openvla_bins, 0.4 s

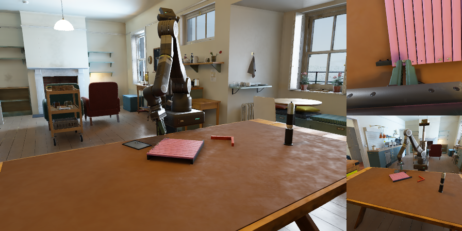R -53 87 1328, 29 95 11, -30 20 -93, 6. Base. Camera 415, -1 -98 -19

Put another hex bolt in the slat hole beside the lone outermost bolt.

131 137 130 125 128 124 0 128 128 128
